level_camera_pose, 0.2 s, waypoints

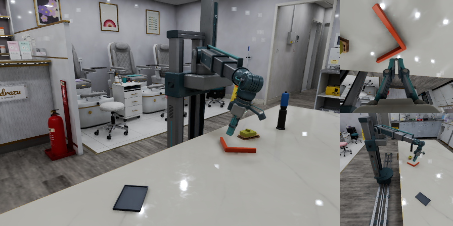R 266 338 925, -25 96 15, -55 -1 -84, 6. Base. Camera 425, 0 27 96, 100 0 0
R567584481475596515445499416006 B500500500

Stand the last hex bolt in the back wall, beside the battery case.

R579584495485598514432500427000
